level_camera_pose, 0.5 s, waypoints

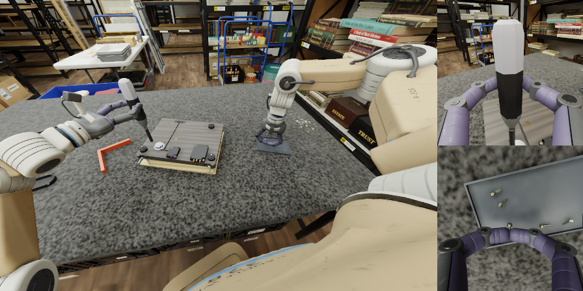R 217 465 458, 4 100 7, 90 -1 -43, 0, tips 0 -8 130, 0 6 130. L -261 232 398, 43 6 90, 90 -2 -43, 25, tips 0 21 145, 0 -21 146. Base. Head -29 46. Camera 1245, 0 72 70, 100 0 0
R554616364504600507590499457000t500500500i500500500 L435558349543506590590498457025t500500500i500500500 B500500500 E500500

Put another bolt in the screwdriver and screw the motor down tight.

R554615364505600507590499456000t500502499i500496498 L435558349544506590590498456011t500471487i500544473
